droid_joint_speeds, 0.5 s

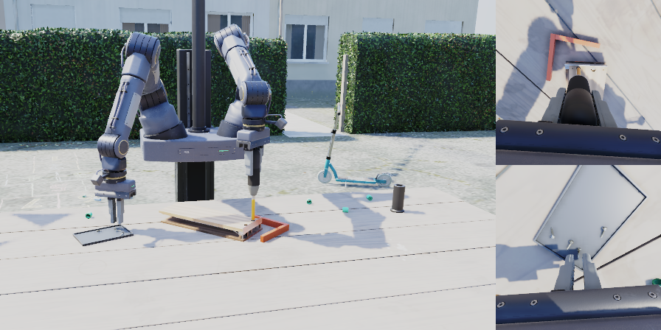R joints -5 62 -39 92 30 30 168, 480 -331 35, 0 0 -100, -47 -88 0, 12. L joints -40 68 -50 69 29 62 42, 582 62 195, 0 1 -100, 68 -73 0, 36. Torso joints 585. Base. Camera 1902 -309 538, -94 25 -23, 25 97 2

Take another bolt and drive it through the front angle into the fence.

[0.00, 0.00, 0.00, 0.00, 0.00, 0.00, 0.00, 0.89, 0.03, 0.04, 0.03, 0.00, 0.01, -0.05, -0.01, 0.82, 0.000, 0.000, 0.000, 0.000]
